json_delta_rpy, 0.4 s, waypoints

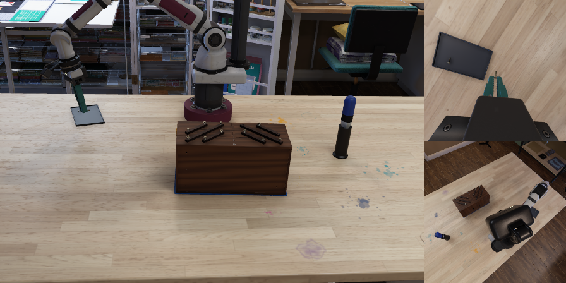R 100 -418 75, 3 20 -98, 87 48 12, 6. Camera 1669 -161 808, -87 9 -48, 8 100 4

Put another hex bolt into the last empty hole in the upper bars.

{"arm": {"position": {"x": 102.5, "y": 59.6, "z": 50.0}, "rotation": {"roll": 4.2, "pitch": -12.3, "yaw": 21.8}, "grip": 0.00}}
